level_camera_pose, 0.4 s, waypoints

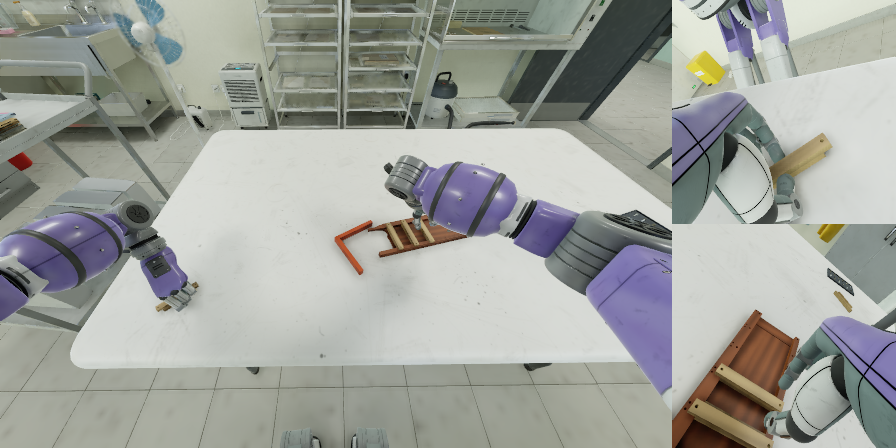R 247 471 396, 5 100 2, 97 -5 23, 15, tips 15 26 124, 15 68 125, 7 44 74, -10 40 66. L -382 550 218, 2 100 -3, -65 3 76, 6, tips 18 -31 106, 18 -61 107, 7 -44 72, -10 -41 64. Base. Head 0 50. Camera 1307, 0 77 64, 100 0 0
R562618349505600502597495523015t500500500i500500500m500500500r500500500 L404637305502600497435503576006t500500500i500500500m500500500r500500500 B500500500 E500500

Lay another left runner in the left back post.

Rm500500499 L404634305502600497435503576000t499494498i501507498m500500495r500500495
